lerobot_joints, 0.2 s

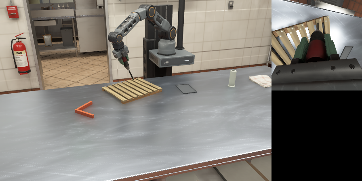R joints 57 48 71 -4 87 -79, 316 -414 182, -29 32 -90, -33 85 41, 35. Torso joints 496. Base. Camera 1879 -716 638, -89 22 -40, 25 97 -2
{"j1.pos": 56.7, "j2.pos": 47.7, "j3.pos": 71.3, "j4.pos": -3.8, "j5.pos": 87.0, "j6.pos": -78.6, "grip.pos": 38, "t1.pos": 495.8, "forward.pos": 0.0, "left.pos": 0.0, "turn_left.pos": 0.0}

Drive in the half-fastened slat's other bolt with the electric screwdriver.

{"j1.pos": 56.2, "j2.pos": 41.6, "j3.pos": 78.6, "j4.pos": -4.6, "j5.pos": 82.2, "j6.pos": -77.4, "grip.pos": 28, "t1.pos": 496.1, "forward.pos": 0.0, "left.pos": 0.0, "turn_left.pos": 0.0}
